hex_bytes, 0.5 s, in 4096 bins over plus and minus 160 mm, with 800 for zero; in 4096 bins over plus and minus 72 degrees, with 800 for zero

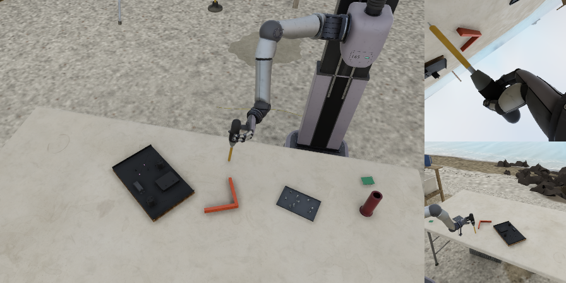R 68 952 854, -93 -6 -37, 37 4 -93, 24, tips 11 20 104, 15 57 105, 3 57 105, -11 58 102. Base. Camera 1125, -1 76 65, 100 1 0

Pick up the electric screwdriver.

84080F83D7FD83B7FFE3080080080080782D814800800800800800800800800800
